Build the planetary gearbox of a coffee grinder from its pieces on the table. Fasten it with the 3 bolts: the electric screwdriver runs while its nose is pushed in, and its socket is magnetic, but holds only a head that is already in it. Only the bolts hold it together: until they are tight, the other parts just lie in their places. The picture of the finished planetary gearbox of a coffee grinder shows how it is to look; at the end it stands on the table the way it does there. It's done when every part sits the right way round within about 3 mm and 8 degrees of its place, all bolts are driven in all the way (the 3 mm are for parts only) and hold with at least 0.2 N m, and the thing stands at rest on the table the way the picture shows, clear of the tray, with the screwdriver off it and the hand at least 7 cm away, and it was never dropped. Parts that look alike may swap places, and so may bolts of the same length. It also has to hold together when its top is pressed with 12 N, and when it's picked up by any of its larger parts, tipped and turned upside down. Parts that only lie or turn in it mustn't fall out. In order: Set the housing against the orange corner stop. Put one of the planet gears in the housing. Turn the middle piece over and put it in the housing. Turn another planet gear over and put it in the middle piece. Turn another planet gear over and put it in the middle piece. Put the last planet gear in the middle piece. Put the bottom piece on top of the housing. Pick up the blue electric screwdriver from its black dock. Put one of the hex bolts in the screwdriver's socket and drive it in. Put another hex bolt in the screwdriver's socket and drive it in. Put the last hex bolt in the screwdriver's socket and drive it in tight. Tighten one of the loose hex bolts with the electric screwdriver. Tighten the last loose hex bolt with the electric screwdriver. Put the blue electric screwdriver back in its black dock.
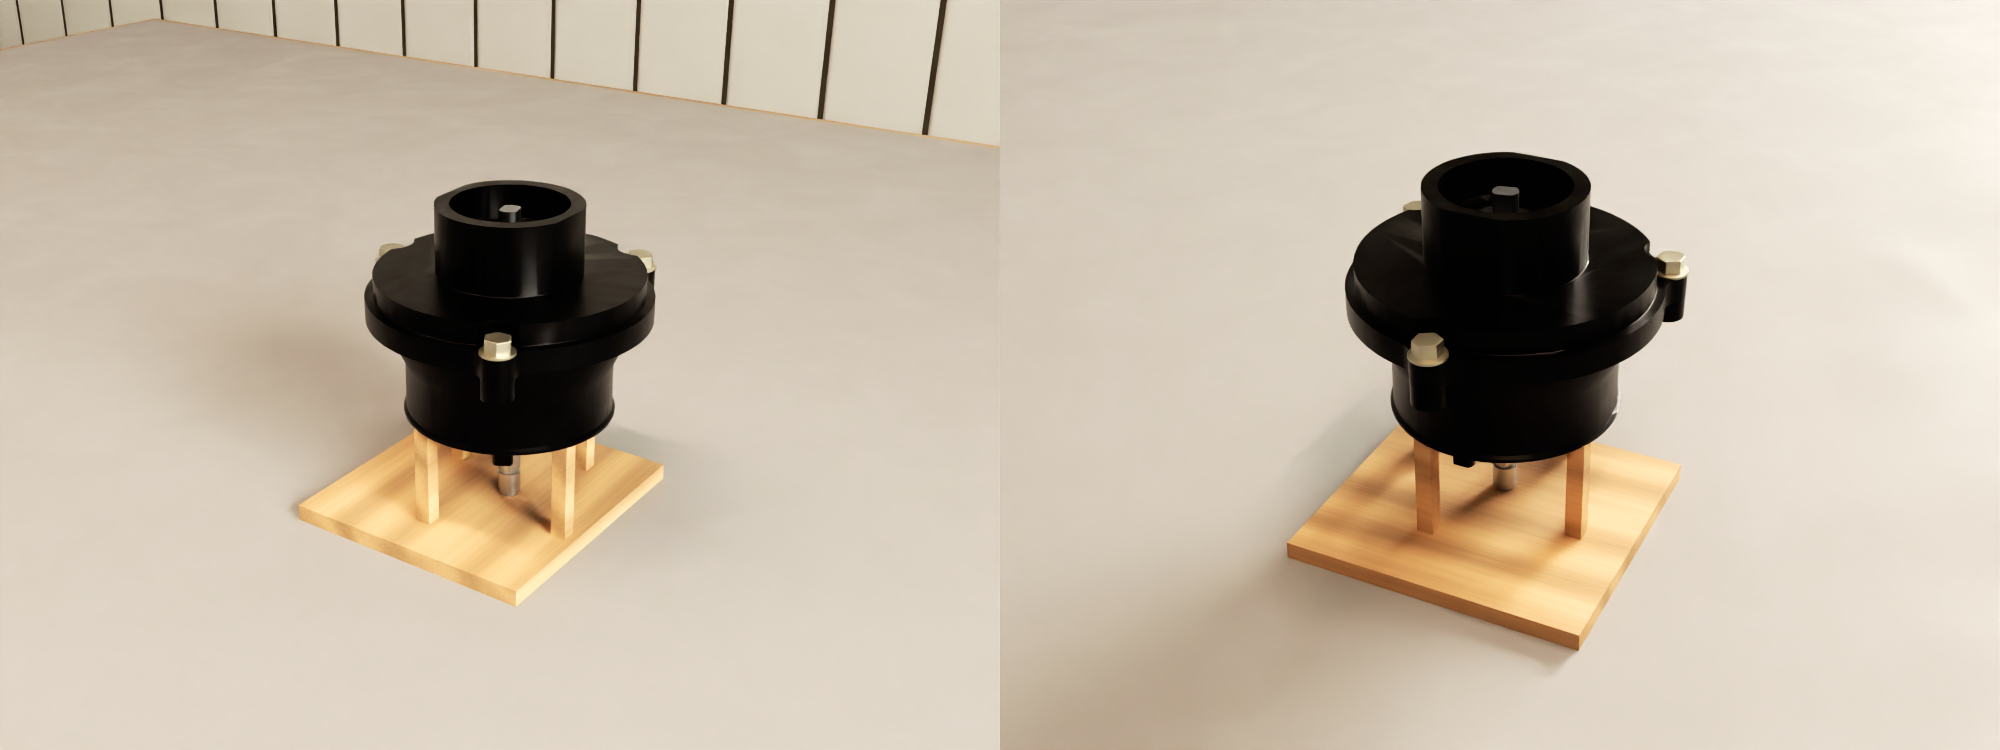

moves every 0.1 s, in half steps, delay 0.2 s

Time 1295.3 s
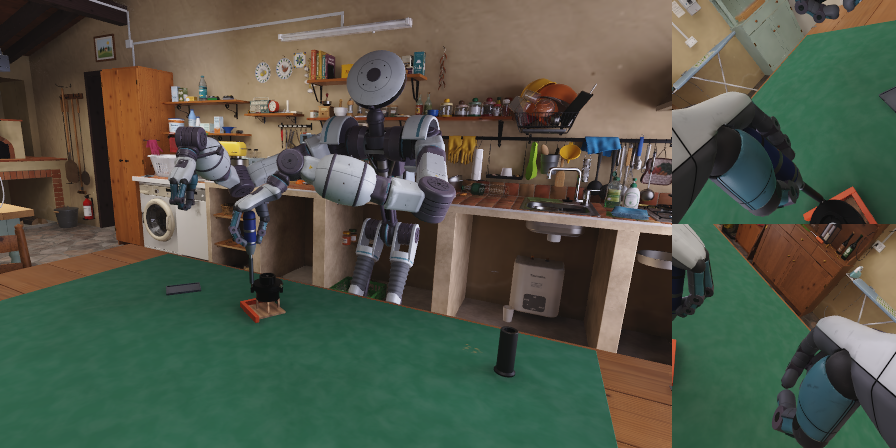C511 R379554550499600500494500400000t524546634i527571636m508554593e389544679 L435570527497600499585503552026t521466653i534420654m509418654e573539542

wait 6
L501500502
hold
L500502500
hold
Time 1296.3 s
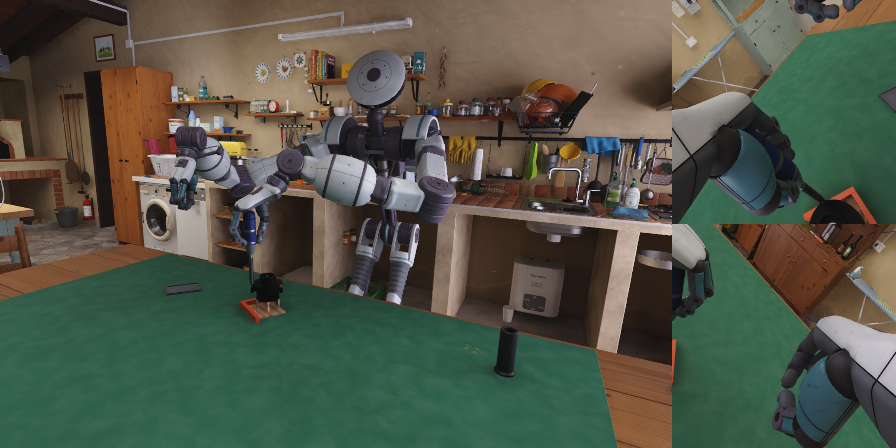C511 R379553550499600500494500400000t524546634i527571636m508554593e389544679 L435570527497600499585503552026t521466653i534420654m509418654e573539542

L500498500
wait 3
Li498512496
hold
hold
Lt502472491
hold
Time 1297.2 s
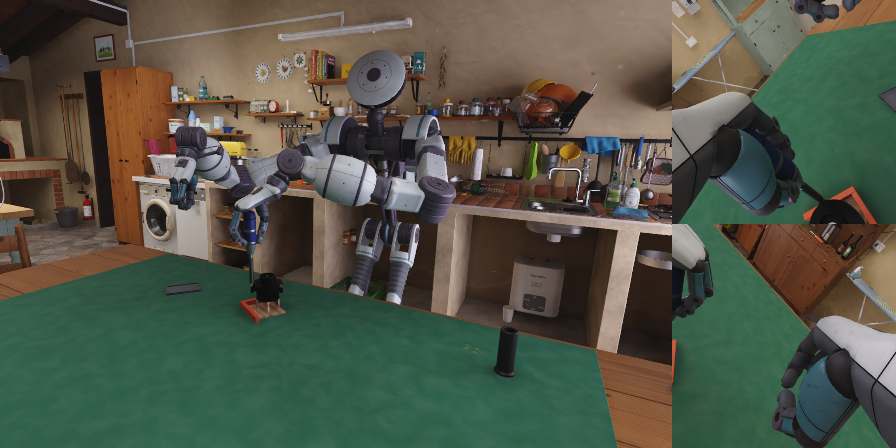C511 R379553550499600500494500400000t524546634i527571636m508554593e389544679 L436570527497600499585503552026t521466653i534420654m509418654e573539542

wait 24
L500496500
L500494500
L500494497
L499498496
hold
hold
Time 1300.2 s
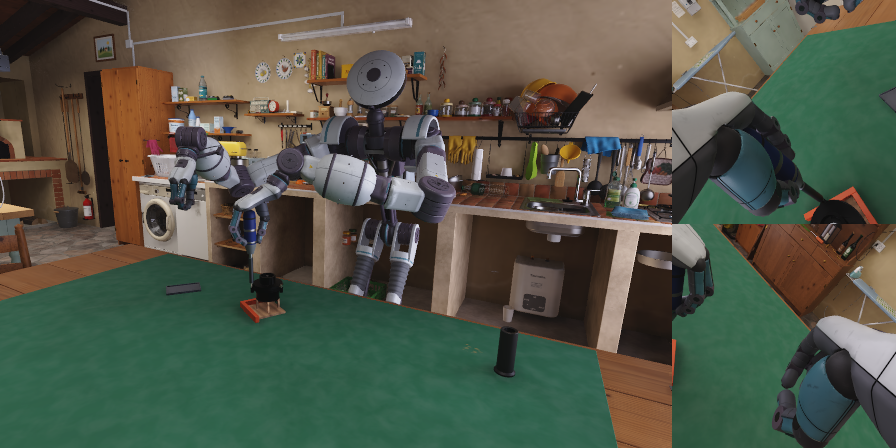C511 R379553550499600500494500400000t524546634i527571636m508554593e389544679 L435569526497600499585503552026t521466653i534420654m509418654e573539542

L500498500
L500500500
hold
L501502502
hold
L500498500
hold
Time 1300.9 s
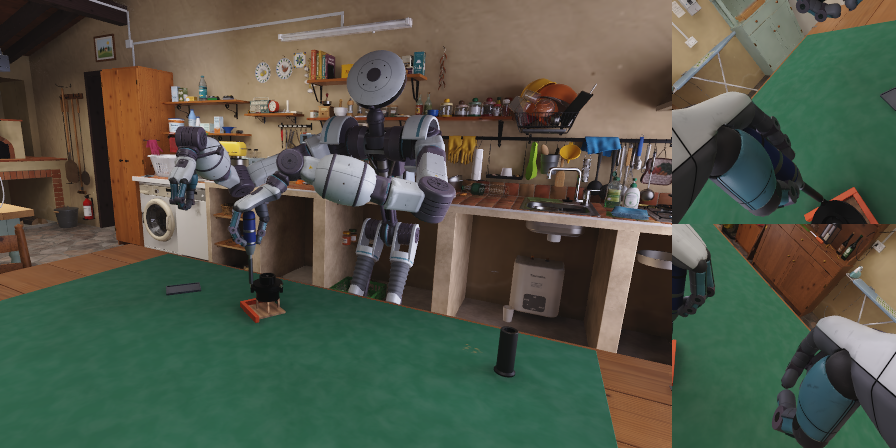C511 R379553550499600500494500400000t524546634i527571636m508554593e389544679 L435570526497600499585503552026t521466653i534421654m509418654e572539542

hold
hold
hold
hold
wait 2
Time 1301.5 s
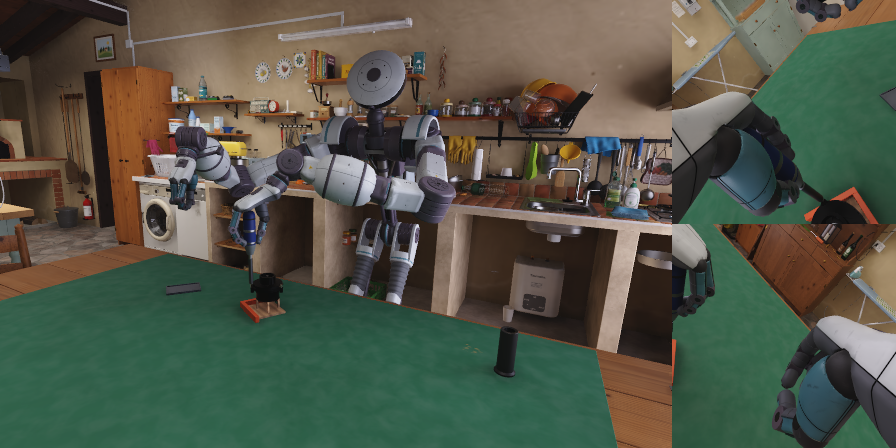C511 R379553550499600500494500400000t524546634i527571636m508554593e389544679 L435570526497600499585503552026t521466653i534421654m509418654e572539542

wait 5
L500500500
Li498511497
L501502502
L503504500
L500498500
hold
hold
hold
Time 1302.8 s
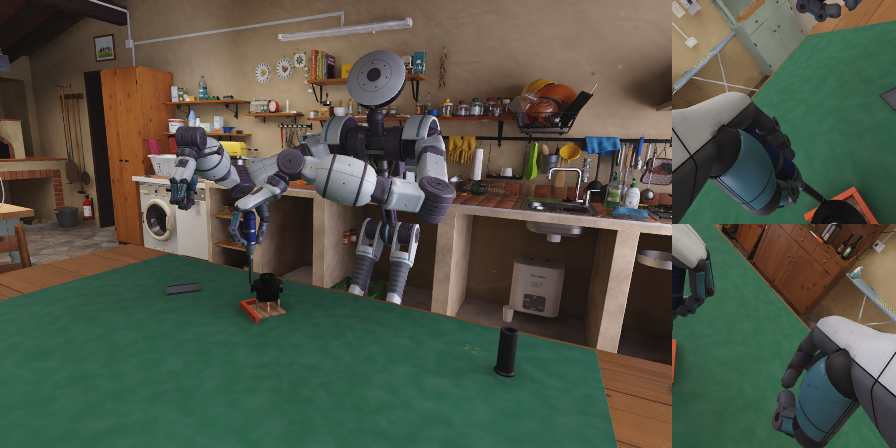C511 R379553550499600500494500400000t524546634i527571636m508554593e389544679 L436570526497600499585503552026t521466653i534420654m509418654e573539542

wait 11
Lt501473491
hold
hold
hold
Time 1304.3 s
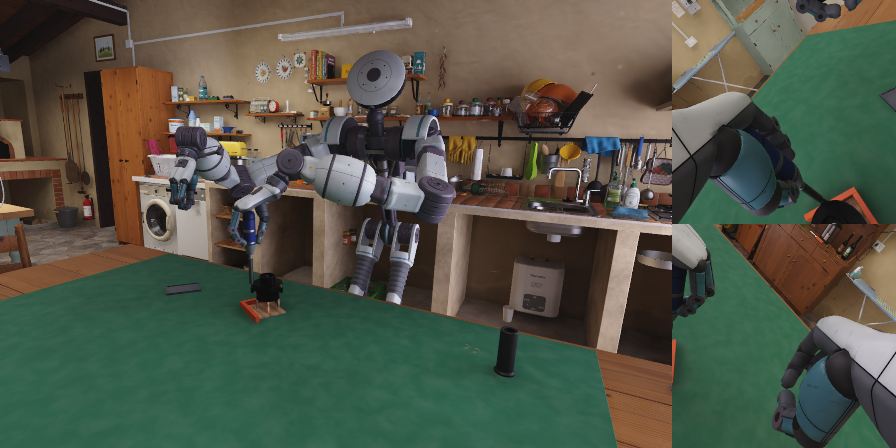C511 R379553550499600500494500400000t524546634i527571636m508554593e389544679 L435570526497600499585503552026t521466653i534420654m509418654e572539542

hold
hold
hold
hold
hold
hold
hold
hold
hold
hold
hold
Lt502473492
hold
Lt502473491
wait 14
Li498512496
hold
hold
hold
hold
hold
Lt503473492
hold
hold
hold
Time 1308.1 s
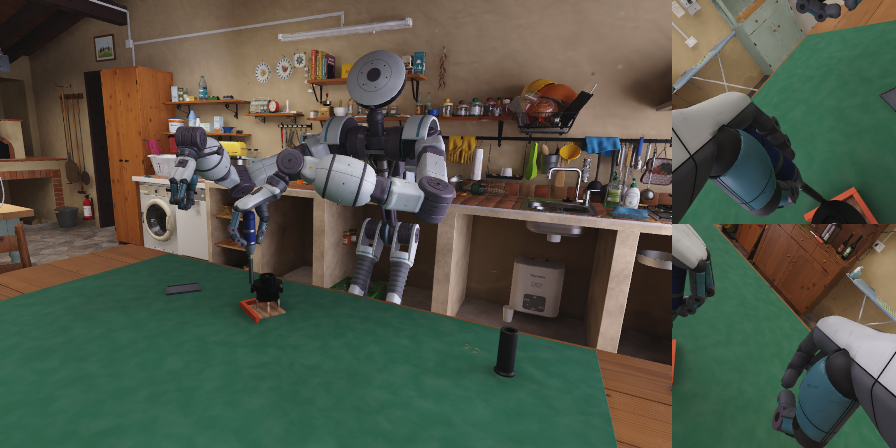C511 R379553550499600500494500400000t524546634i527571636m508554593e389544679 L435570526497600499585503552026t521466653i534421654m509418654e572539542

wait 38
Li498511497
hold
hold
hold
Lt502473491
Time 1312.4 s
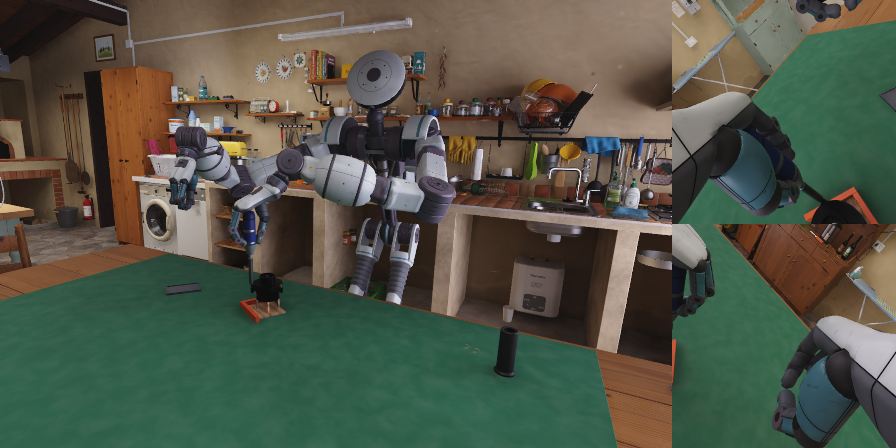C511 R379553550499600500494500400000t524546634i527571636m508554593e389544679 L435570526497600499585503552026t521466653i534420654m509418654e572539542

hold
hold
hold
hold
hold
hold
Li498512496
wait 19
Lt501473492
hold
hold
hold
hold
hold
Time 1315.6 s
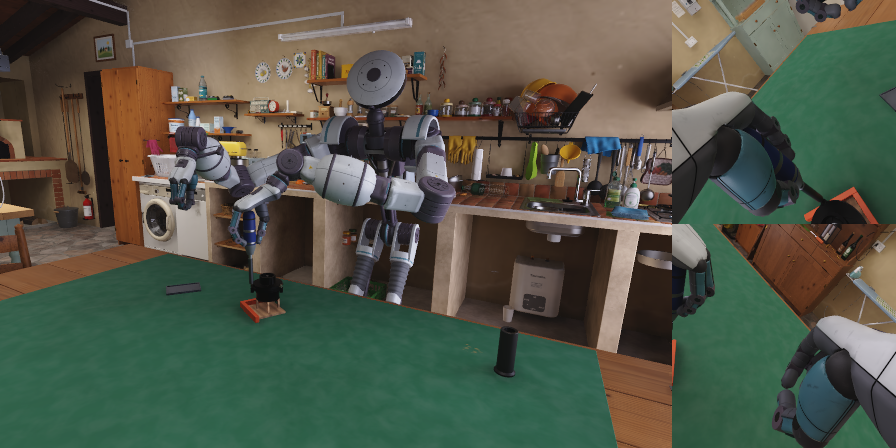C511 R379553550499600500494500400000t524546634i527571636m508554593e389544679 L435570526497600499585503552026t521466653i534421654m509418654e572539542

hold
hold
Lt503473491
hold
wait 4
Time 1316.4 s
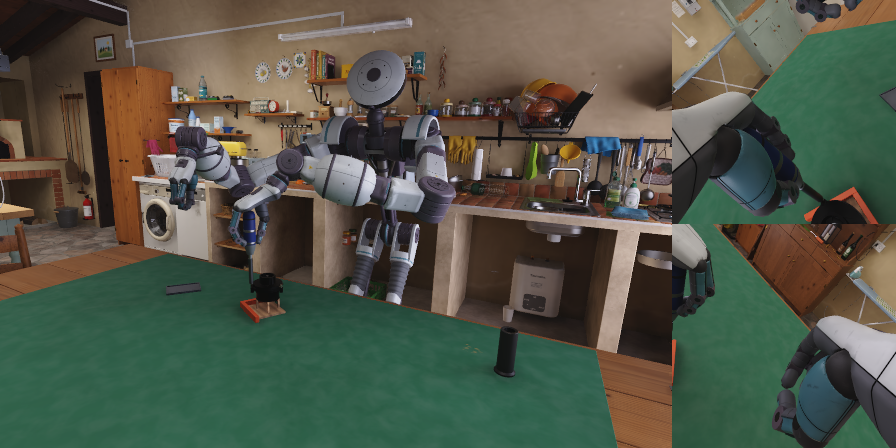C511 R379553550499600500494500400000t524546634i527571636m508554593e389544679 L435570526497600499585503552026t521466653i534421654m509418654e572539542

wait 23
Lm499516493
hold
hold
hold
hold
hold
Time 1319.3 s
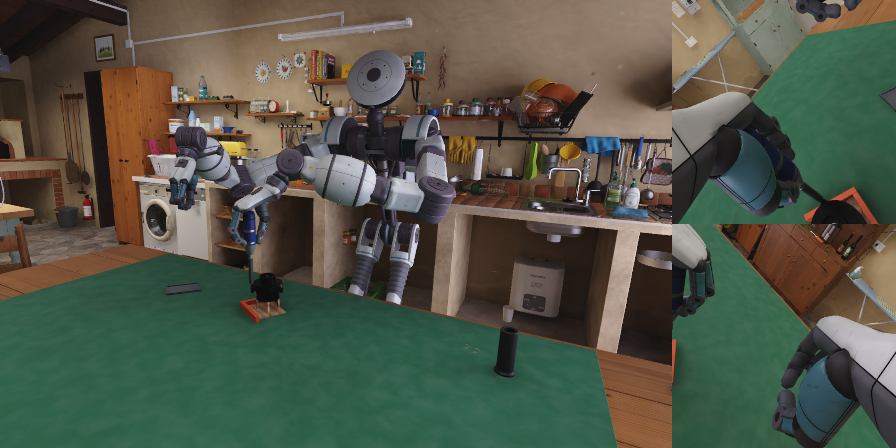C511 R379553550499600500494500400000t524546634i527571636m508554593e389544679 L435570526497600499585503552026t521466653i534421654m508419654e572539542

hold
hold
hold
hold
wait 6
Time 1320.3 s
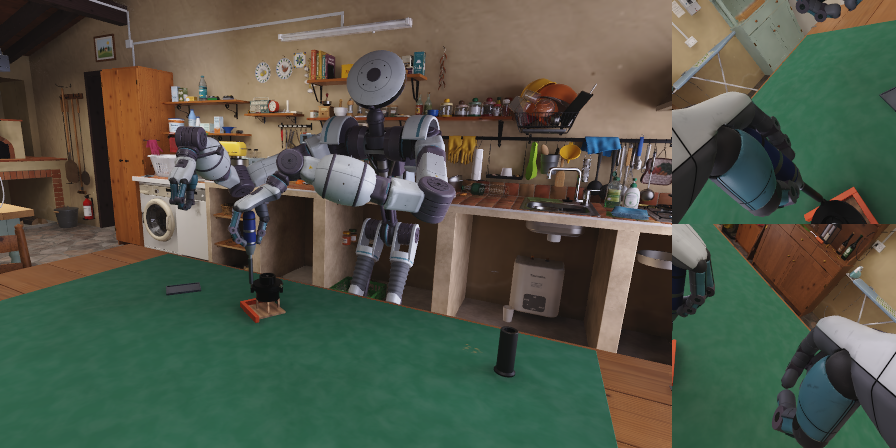C511 R379553550499600500494500400000t524546634i527571636m508554593e389544679 L435570526497600499585503552026t521466653i534421654m508419654e572539542

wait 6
Lt502473492
hold
hold
hold
Lm500515494
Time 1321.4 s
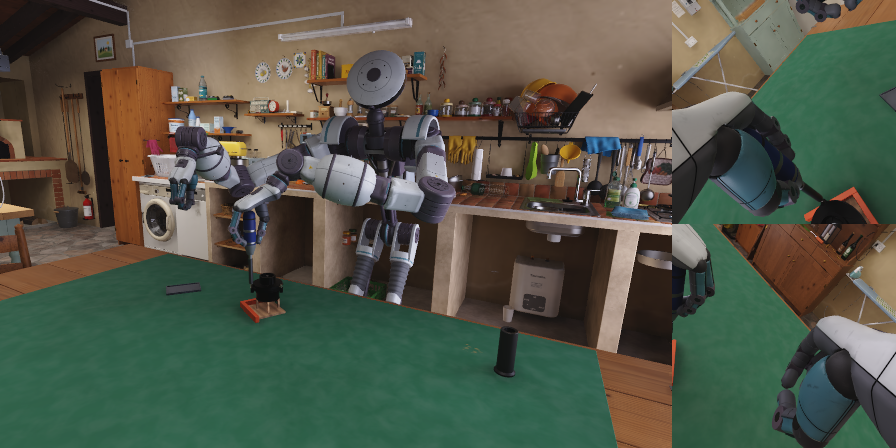C511 R379553550499600500494500400000t524546634i527571636m508554593e389544679 L435570526497600499585503552026t521466653i534421654m508419654e572539542

hold
hold
hold
hold
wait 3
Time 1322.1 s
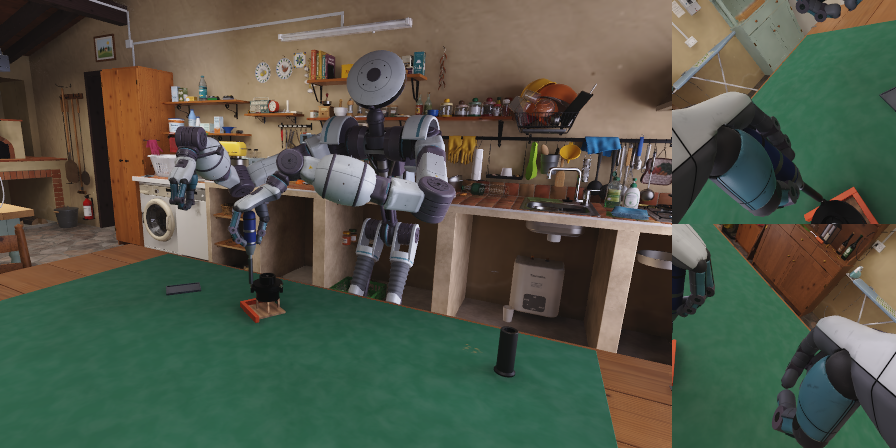C511 R379553550499600500494500400000t524546634i527571636m508554593e389544679 L435570526497600499585503552026t521466653i534421654m509419654e572539542

hold
hold
hold
hold
hold
hold
hold
hold
hold
hold
hold
hold
hold
hold
Lt502472491
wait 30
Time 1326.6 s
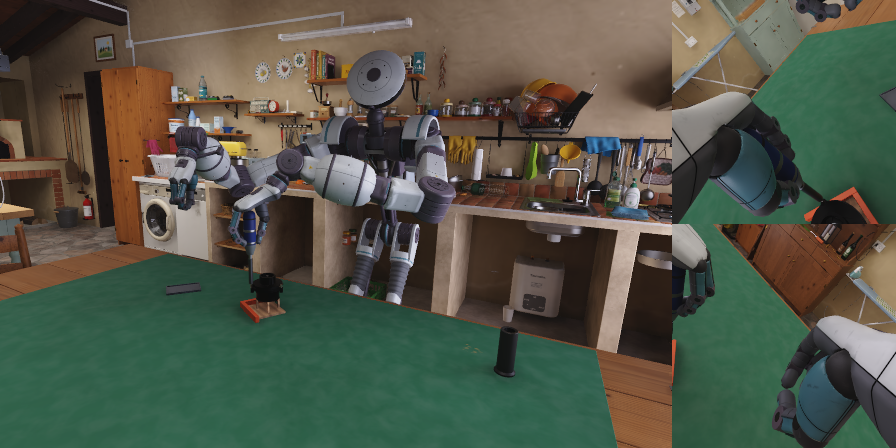C511 R379553550499600500494500400000t524546634i527571636m508554593e389544679 L435570526497600499585503552026t521466653i534421654m509419654e572539542

hold
hold
hold
hold
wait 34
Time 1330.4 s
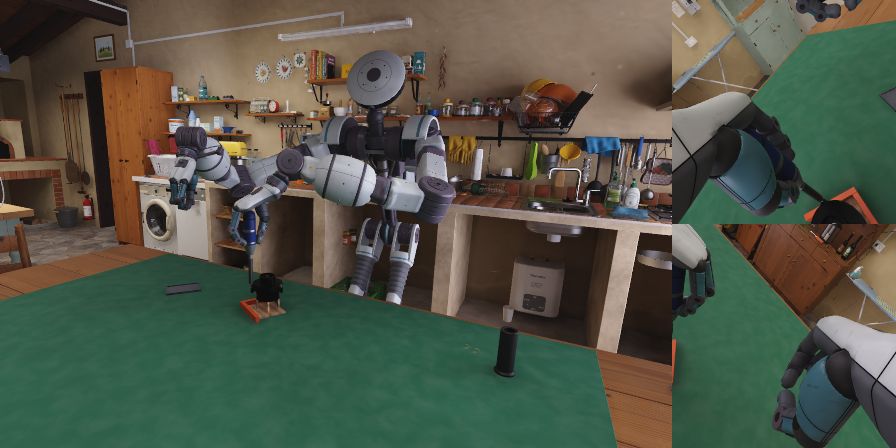C511 R379553550499600500494500400000t524546634i527571636m508554593e389544679 L435570526497600499585503552026t521466653i534421654m509419654e572539542

hold
hold
hold
hold
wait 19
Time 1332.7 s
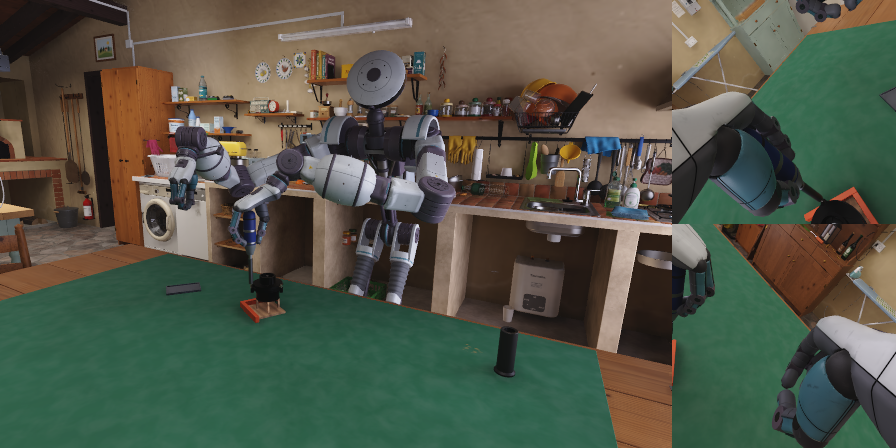C511 R379553550499600500494500400000t524546634i527571636m508554593e389544679 L435570526497600499585503552026t521466653i534421654m509419654e572539542

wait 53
Lm500514494
hold
hold
hold
hold
hold
hold
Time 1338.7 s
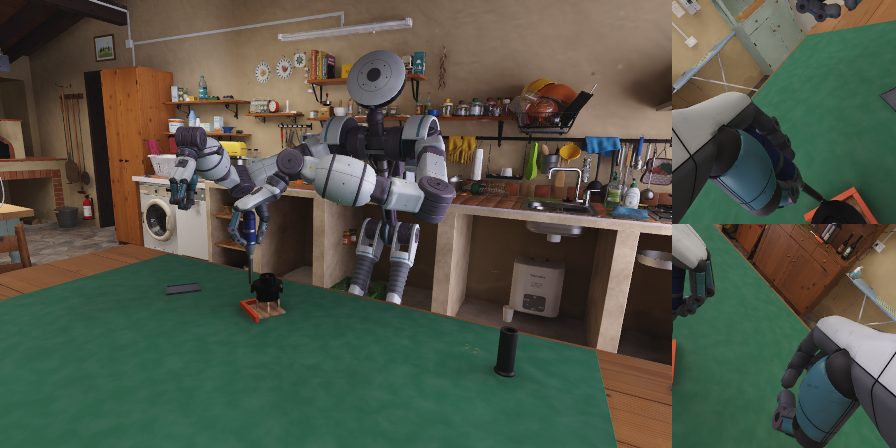C511 R379553550499600500494500400000t524546634i527571636m508554593e389544679 L435570526497600499585503552026t521466653i534421654m510418654e572539542

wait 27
Lt503472491
hold
Li497511497
hold
hold
hold
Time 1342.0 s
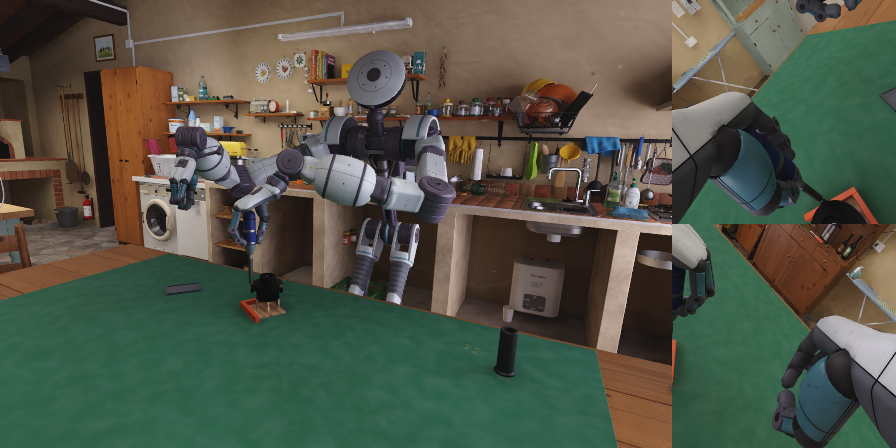C511 R379553550499600500494500400000t524546634i527571636m508554593e389544679 L435570526497600499585503552026t521466653i534421654m510418654e572539542

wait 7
L502498499
L502496499t502472491
L503492500
L502490503
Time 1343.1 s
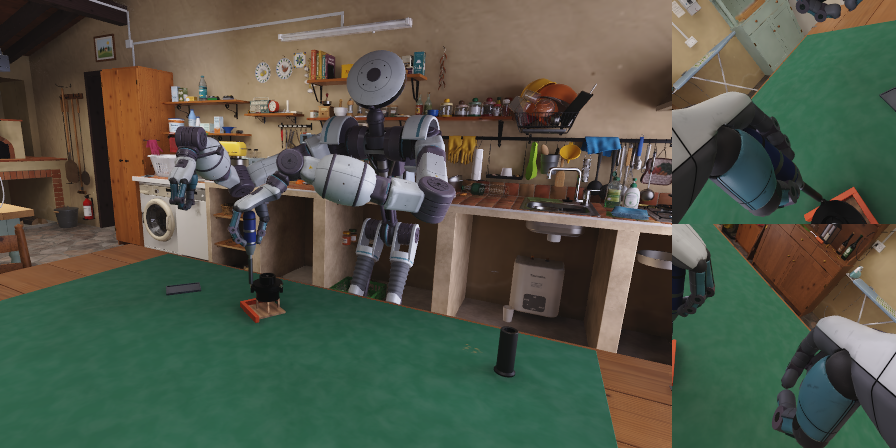C511 R379553550499600500494500400000t524546634i527571636m508554593e389544679 L435570526497600499585503552027t522466653i533420654m510418654e572539542

L505488506
hold
L501496502
hold
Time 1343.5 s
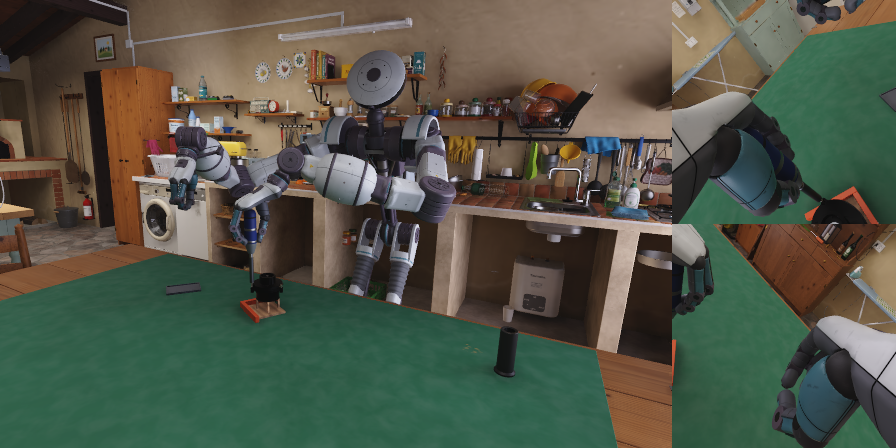C511 R379553550499600500494500400000t524546634i527571636m508554593e389544679 L436569526497600499585503552027t521466653i533420654m510418654e573539542

Li499511497
hold
hold
hold
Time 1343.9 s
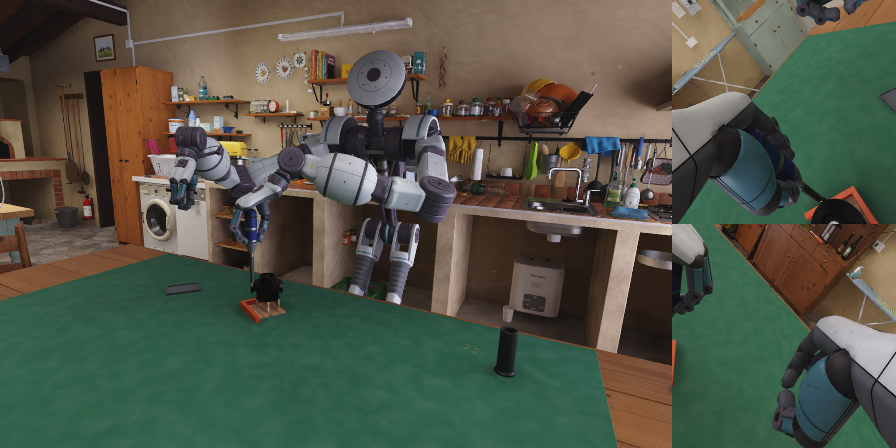C511 R379553550499600500494500400000t524546634i527571636m508554593e389544679 L436568527497600499585503552027t521466653i533420654m510418654e573539542

hold
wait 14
Lm499514495
hold
hold
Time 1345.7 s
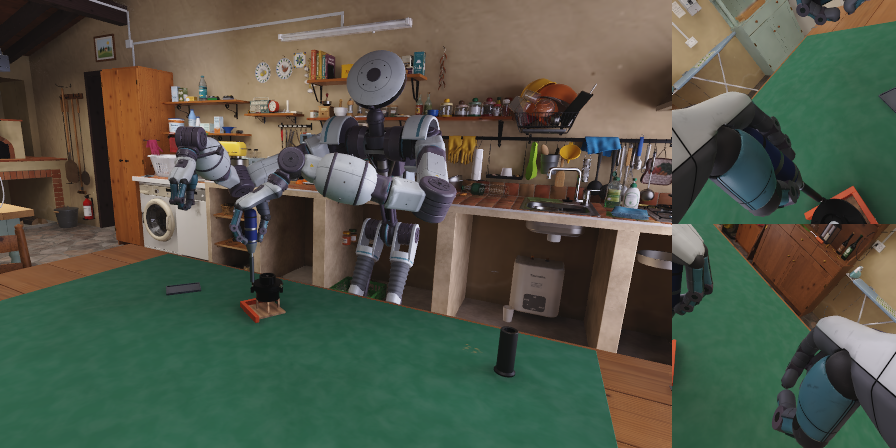C511 R379553550499600500494500400000t524546634i527571636m508554593e389544679 L436568527497600499585503552026t521466653i534421654m510418654e573539542

Lm499515494
hold
hold
hold
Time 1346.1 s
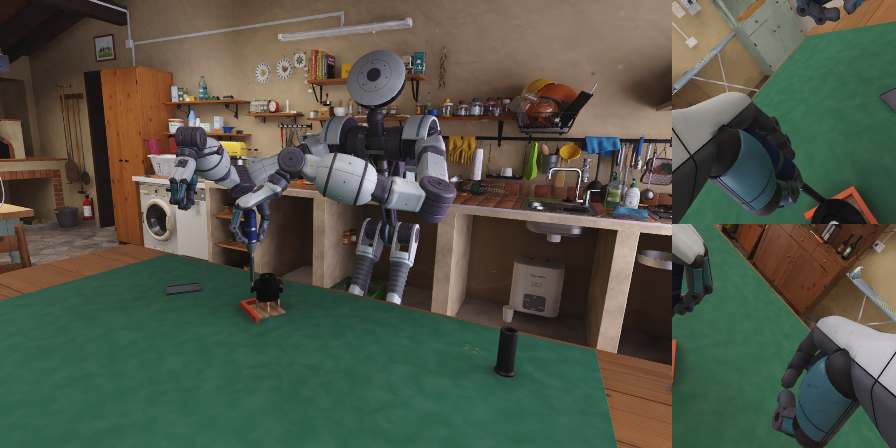C511 R379553550499600500494500400000t524546634i527571636m508554593e389544679 L436568527497600499585503552026t521466653i534420655m509418654e573539542

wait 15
Lt501472491
hold
hold
hold
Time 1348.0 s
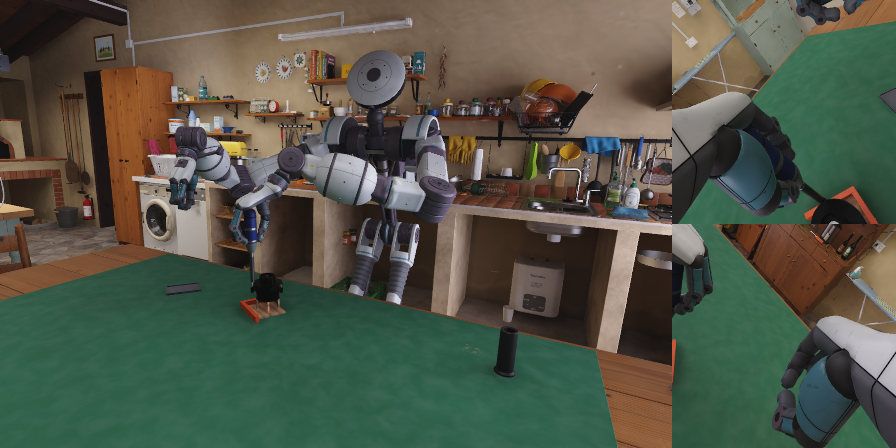C511 R379553550499600500494500400000t524546634i527571636m508554593e389544679 L436568527497600499585503552026t521466653i534420654m509418654e573539542

Lt502472491
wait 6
Lt503472491
hold
Li497512496
hold
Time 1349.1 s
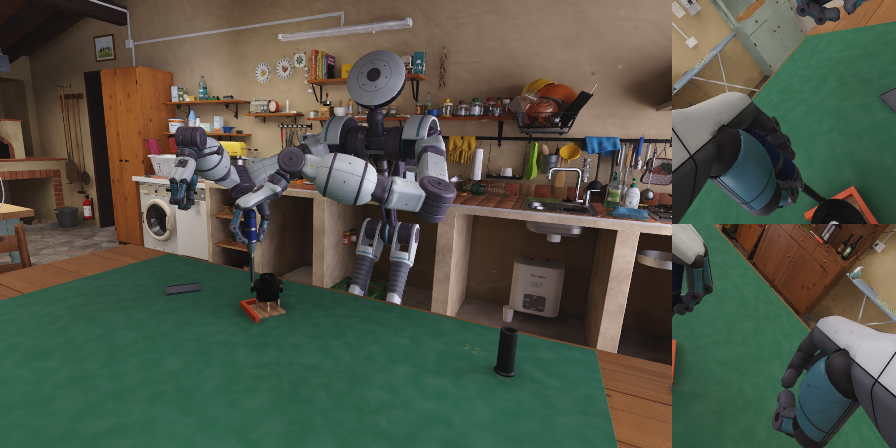C511 R379553550499600500494500400000t524546634i527571636m508554593e389544679 L436568527497600499585503552026t521466653i534421654m509418654e573539542

hold
Li498511496
hold
hold
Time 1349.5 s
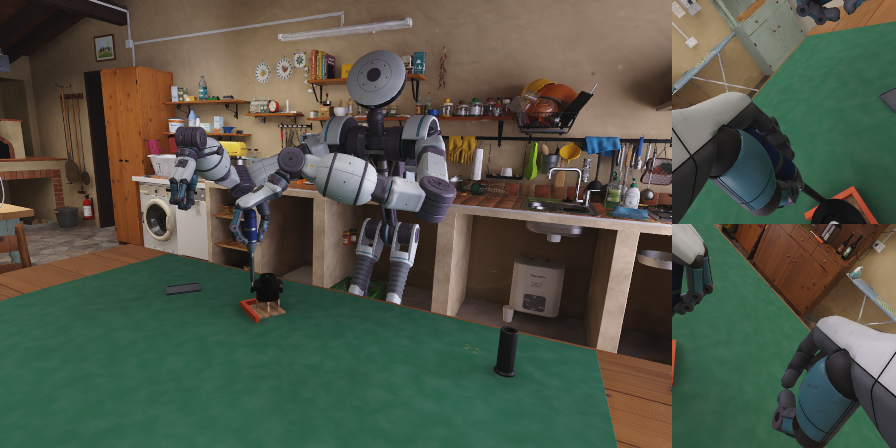C511 R379553550499600500494500400000t524546634i527571636m508554593e389544679 L436568527497600499585503552026t521466653i533420654m509418654e573539542

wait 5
Lt502472491
hold
hold
hold
hold
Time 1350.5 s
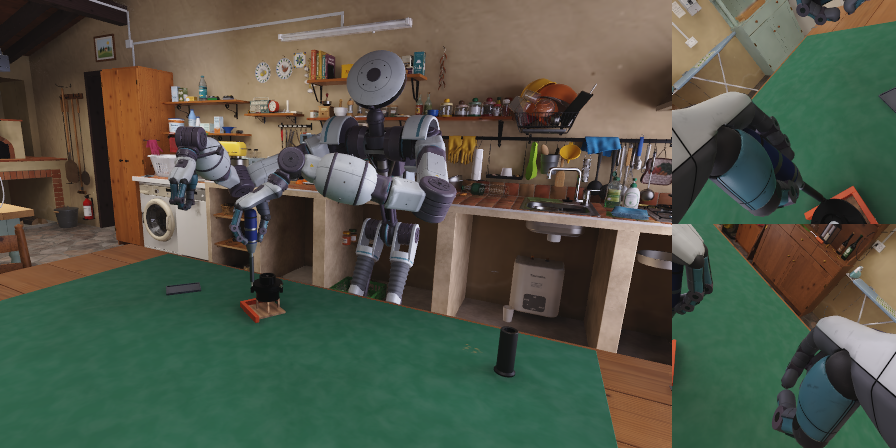C511 R379553550499600500494500400000t524546634i527571636m508554593e389544679 L436568527497600499585503552026t521466653i533420654m509418654e573539542

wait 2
L498496501
L498498501
hold
L501500502
L501500502
hold
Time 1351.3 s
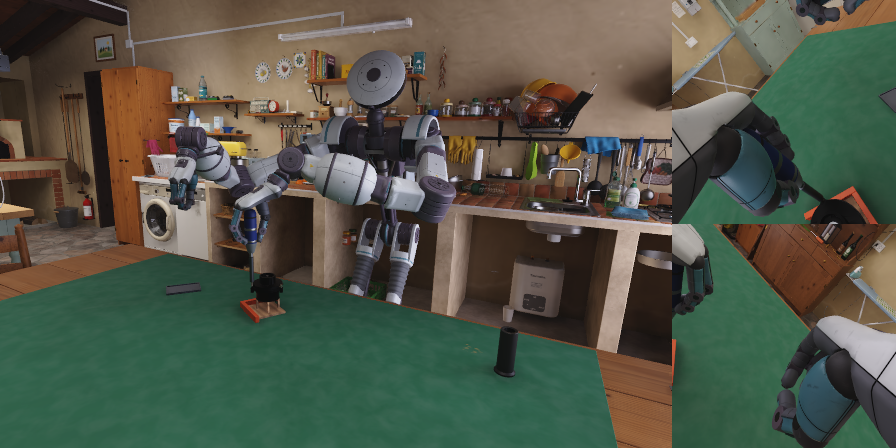C511 R379553550499600500494500400000t524546634i527571636m508554593e389544679 L436569527497600499585503552026t521466653i533420654m509418654e573539542

L500500500
hold
L498500501
hold
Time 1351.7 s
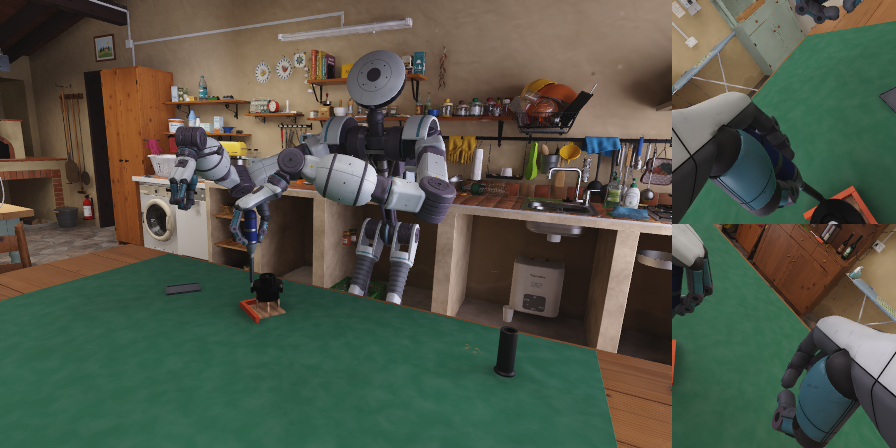C511 R379553550499600500494500400000t524546634i527571636m508554593e389544679 L436569527497600499585503552026t521466653i533420654m509418654e573539542

L501500502
L501500502
L500502500
Li499511497
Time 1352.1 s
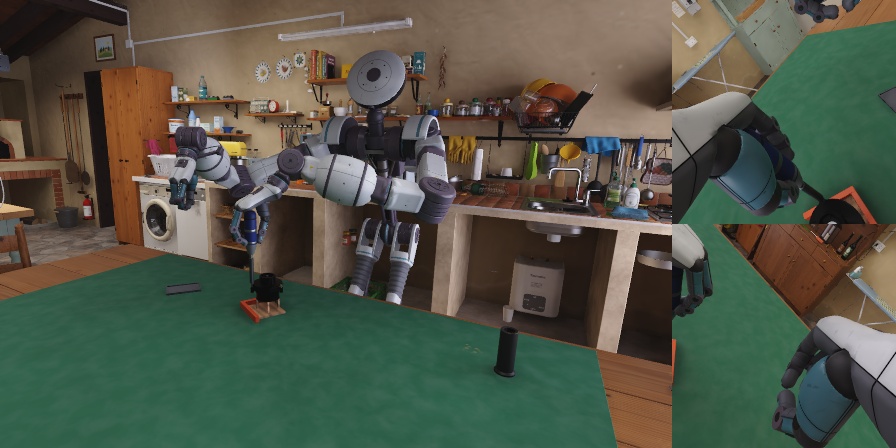C511 R379553550499600500494500400000t524546634i527571636m508554593e389544679 L436570527497600499585503552026t521466653i533420654m509418654e573540542

L500498500
hold
hold
hold
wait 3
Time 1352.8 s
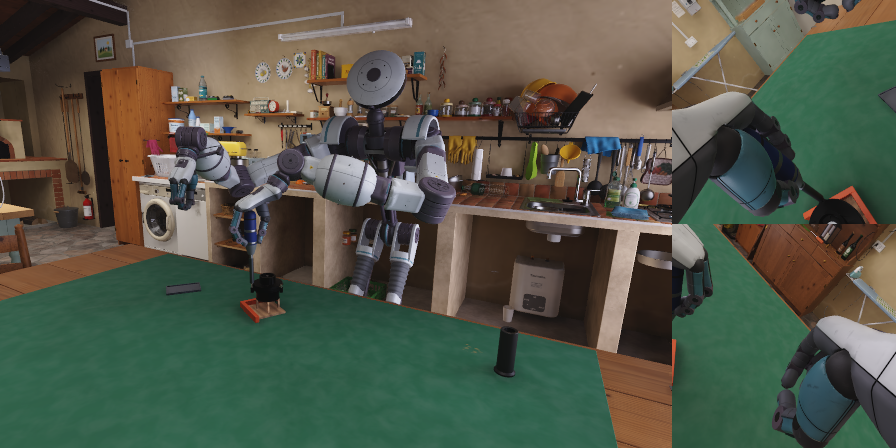C511 R379553550499600500494500400000t524546634i527571636m508554593e389544679 L436570527497600499585503552026t521466653i534420654m509418654e573540542

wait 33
Lm500516493
hold
hold
hold
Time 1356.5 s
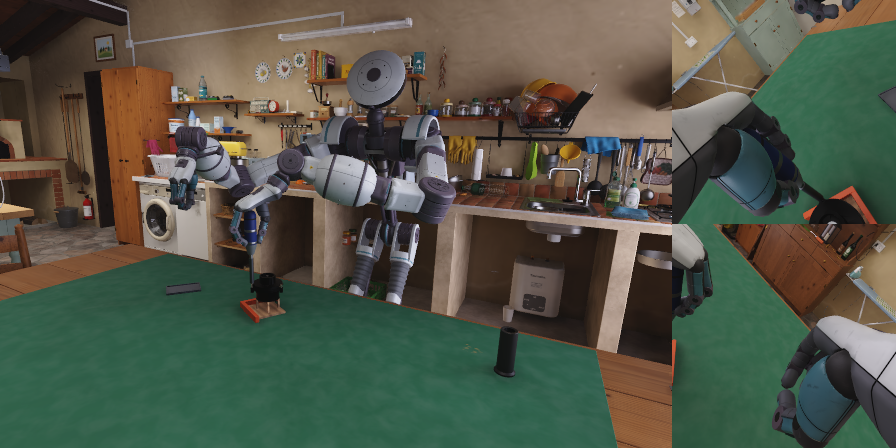C511 R379553550499600500494500400000t524546634i527571636m508554593e389544679 L436570527497600499585503552026t521466653i534420654m509418654e573540542

Lm499515494
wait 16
Lm500516493
hold
hold
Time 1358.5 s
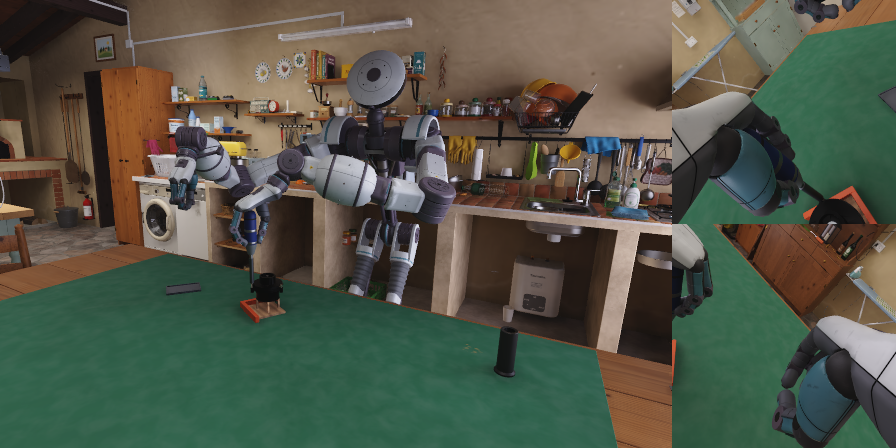C511 R379553550499600500494500400000t524546634i527571636m508554593e389544679 L436570527497600499585503552026t521466653i534421654m509418654e573540542

Li497511497
Lm499515494
hold
hold
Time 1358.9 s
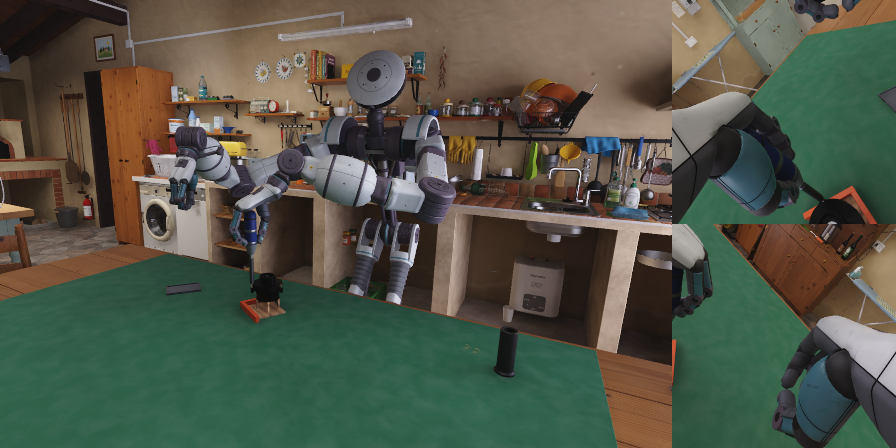C511 R379553550499600500494500400000t524546634i527571636m508554593e389544679 L436570527497600499585503552026t521466653i534421654m510418654e573540542

Lt503472491
hold
hold
hold
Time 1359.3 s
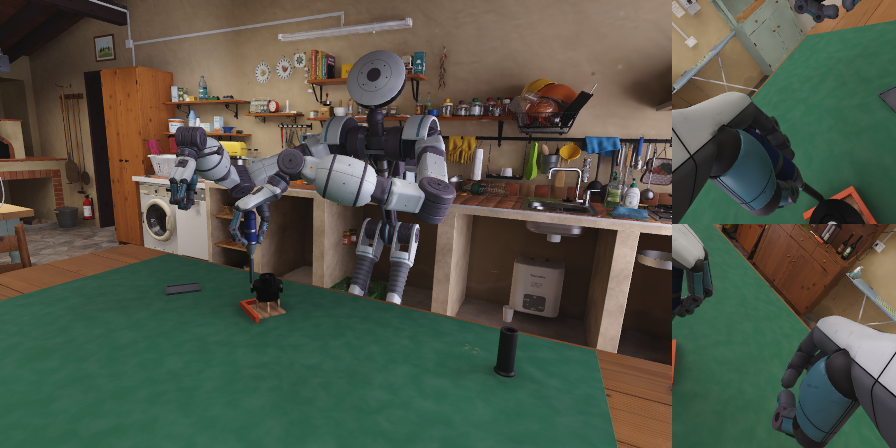C511 R379553550499600500494500400000t524546634i527571636m508554593e389544679 L436570527497600499585503552027t521466653i533420654m510418654e573540542

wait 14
Lt502472491
hold
Lm499516493
hold
hold
hold
hold
hold
hold
Li499511497
hold
hold
hold
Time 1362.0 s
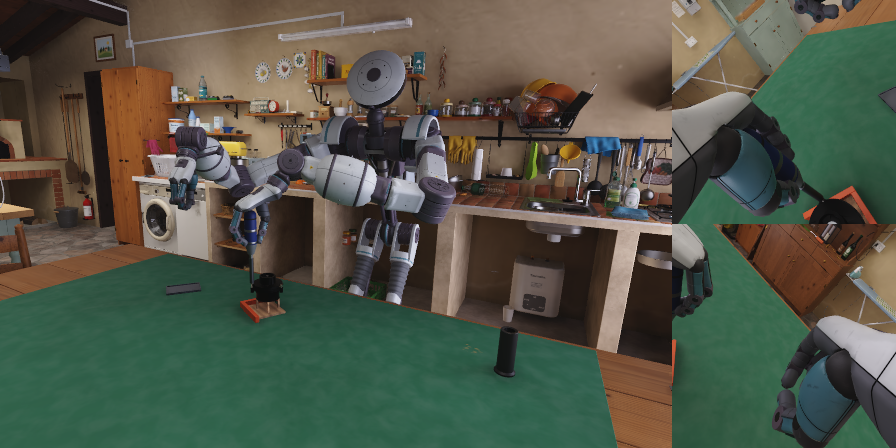C511 R379553550499600500494500400000t524546634i527571636m508554593e389544679 L436570527497600499585503552026t521466653i533420654m509418654e573540542

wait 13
L502498499
hold
L502498499
L502498499
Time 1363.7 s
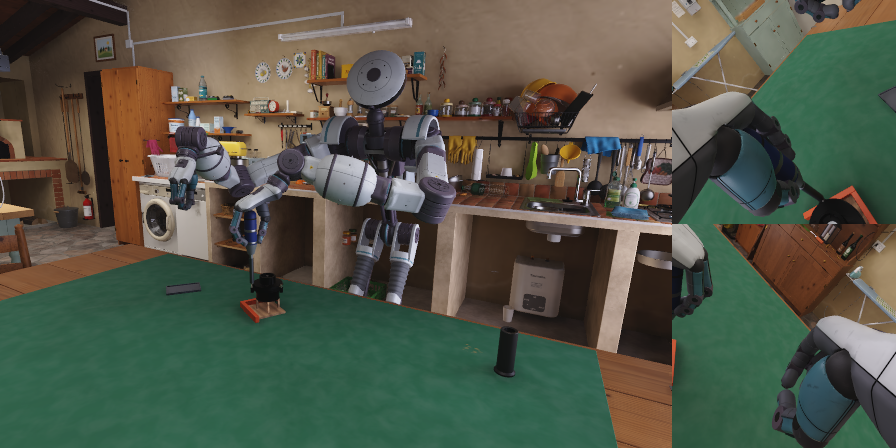C511 R379553550499600500494500400000t524546634i527571636m508554593e389544679 L436570527497600499585503552026t521466653i534421654m510418654e573540542

L502500499
L502500499
hold
L502498496
hold
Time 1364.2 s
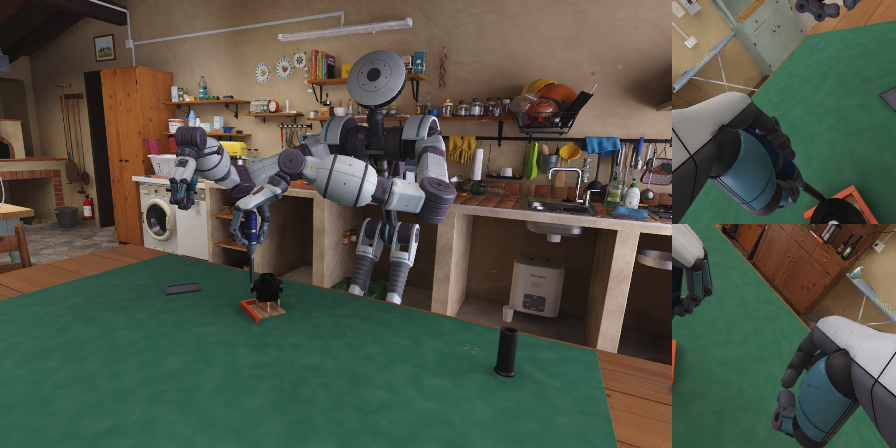C511 R379553550499600500494500400000t524546634i527571636m508554593e389544679 L436570526497600499585503552026t521466653i534421654m510418654e573540542

L500500497
L500500500
L501500502
L501502502
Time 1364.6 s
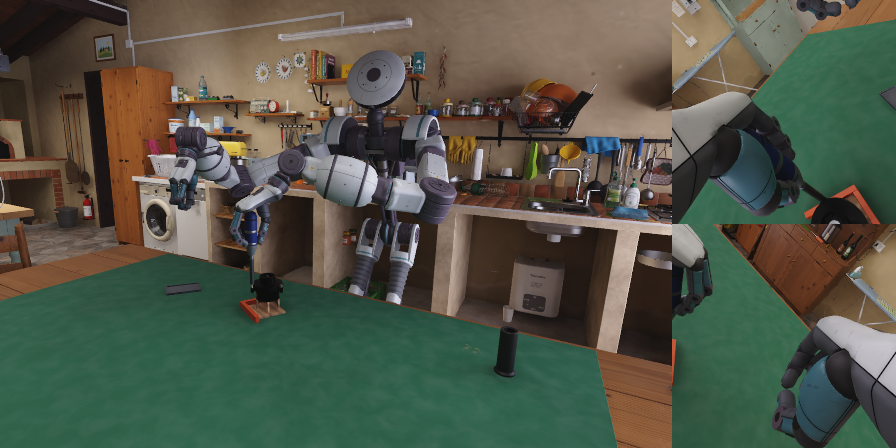C511 R379554550499600500494500400000t524546634i527571636m508554593e389544679 L436570526497600499585503552026t521466653i534421654m510418654e573540542

L500504500
L502504499
L500504500
L501504502
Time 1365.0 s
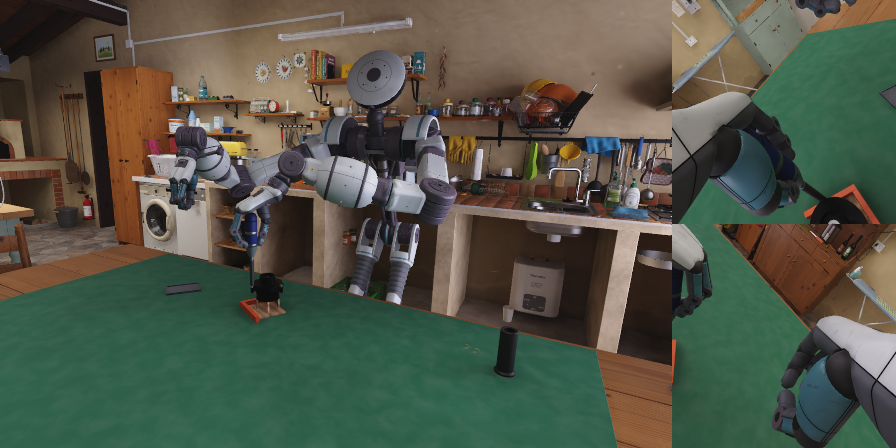C511 R379553550499600500494500400000t524546634i527571636m508554593e389544679 L436571526497600499585503552026t521466653i534421654m510418654e574541542

L501504502
L501506502
L500506500
L500498500
